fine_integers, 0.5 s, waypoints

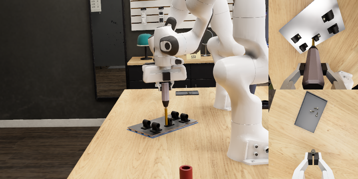R 384 -624 127, -32 -15 -94, -42 91 0, 3. L 378 26 199, 0 -1 -100, -97 -24 0, 33. Camera 285 1830 600, 13 -97 -22, -99 -12 -5
38439,-62419,12694,6049,-27239,1080,274,37832,2627,19925,24698,-19315,81,3270

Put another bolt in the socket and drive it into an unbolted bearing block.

44197,-54499,13797,-1787,-25426,-625,46,37868,2663,19476,24682,-19303,65,2270
